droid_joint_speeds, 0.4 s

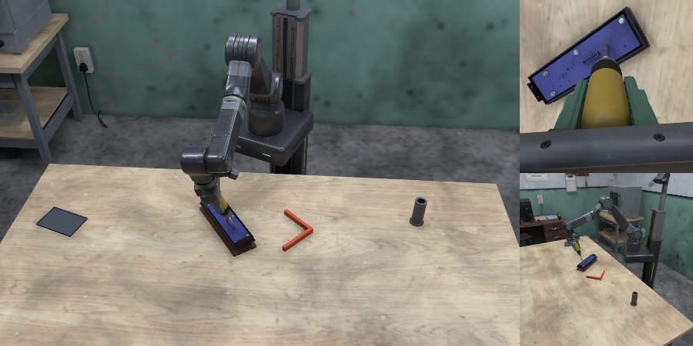R joints -15 52 57 9 86 -106, 619 125 193, -30 9 -95, 84 50 -22, 36. Torso joints 459. Base. Camera 1659 827 1344, -68 -37 -64, -46 89 -2

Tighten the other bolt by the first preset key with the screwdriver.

[-0.17, -0.34, 0.57, -0.22, -0.62, 0.18, 1.00, 0.000, 0.000, 0.000, 0.000]
